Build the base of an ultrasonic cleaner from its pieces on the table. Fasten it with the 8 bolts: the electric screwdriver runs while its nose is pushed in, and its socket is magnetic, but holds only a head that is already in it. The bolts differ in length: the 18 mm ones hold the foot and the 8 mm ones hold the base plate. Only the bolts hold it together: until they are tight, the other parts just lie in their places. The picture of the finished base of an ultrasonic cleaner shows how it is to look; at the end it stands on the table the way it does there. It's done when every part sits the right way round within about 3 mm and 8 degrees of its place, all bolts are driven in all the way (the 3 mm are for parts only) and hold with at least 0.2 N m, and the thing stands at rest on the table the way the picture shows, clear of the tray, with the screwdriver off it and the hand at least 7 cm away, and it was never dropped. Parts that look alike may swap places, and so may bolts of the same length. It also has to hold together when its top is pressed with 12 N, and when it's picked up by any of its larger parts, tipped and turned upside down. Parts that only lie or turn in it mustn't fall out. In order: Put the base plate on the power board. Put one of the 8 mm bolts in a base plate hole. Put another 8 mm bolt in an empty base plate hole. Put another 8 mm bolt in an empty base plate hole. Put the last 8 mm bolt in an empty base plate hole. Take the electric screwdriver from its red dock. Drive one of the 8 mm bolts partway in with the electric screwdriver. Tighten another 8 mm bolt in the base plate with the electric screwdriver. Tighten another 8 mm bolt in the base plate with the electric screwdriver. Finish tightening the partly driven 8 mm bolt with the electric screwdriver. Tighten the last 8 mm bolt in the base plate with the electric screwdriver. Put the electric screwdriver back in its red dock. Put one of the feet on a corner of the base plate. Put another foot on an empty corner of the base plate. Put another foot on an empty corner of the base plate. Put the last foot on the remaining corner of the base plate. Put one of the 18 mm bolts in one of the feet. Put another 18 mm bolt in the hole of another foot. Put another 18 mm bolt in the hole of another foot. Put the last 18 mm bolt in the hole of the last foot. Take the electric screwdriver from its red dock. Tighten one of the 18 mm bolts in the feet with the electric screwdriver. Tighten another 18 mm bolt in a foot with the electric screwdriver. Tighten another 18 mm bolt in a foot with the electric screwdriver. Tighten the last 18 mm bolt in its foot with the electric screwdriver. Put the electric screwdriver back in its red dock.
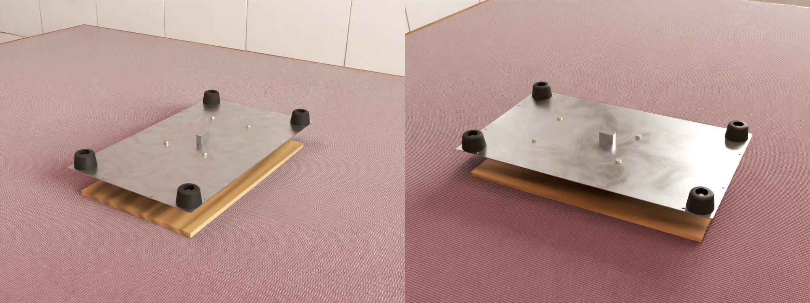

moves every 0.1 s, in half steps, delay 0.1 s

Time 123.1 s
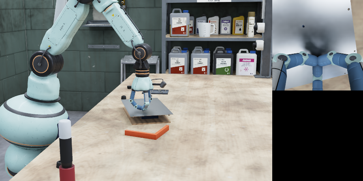C512 R505610655500600499436499423000t500493632i507503631m494503632e448484673

hold
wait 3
R500502500
hold
hold
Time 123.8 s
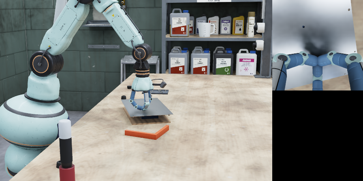C512 R505610655500600499436499423000t500493632i507503631m494503632e448484673

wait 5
R500502500
hold
R500502500
R500502500
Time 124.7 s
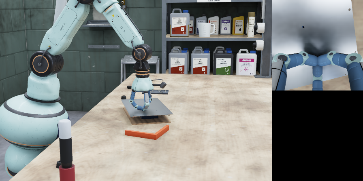C512 R505611655500600499436499423000t500493632i507503631m494503632e449484673

hold
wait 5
Rt500499500i500501500m499501500
Rt500495501i503502501m496502501
Rt500494501i505503501m495503501
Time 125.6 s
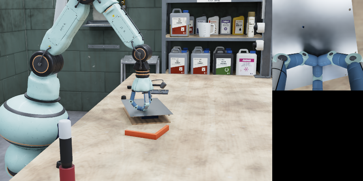C512 R505611655500600499436499423000t500492632i507504631m493504632e449485673

Rt500494501
Rt500496500
Rt500499500
hold
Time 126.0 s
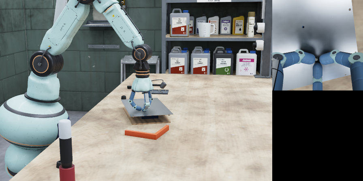C512 R505611655500600499436499423010t500486633i511506632m489506633e449485673

Rt500501500
hold
R500498500
R500496500
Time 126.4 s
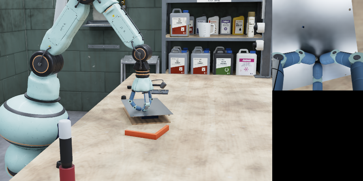C512 R505611655500600499436499423010t500487633i511507632m489506633e449484673

R500488500
R500474500
R498464500
R498456500
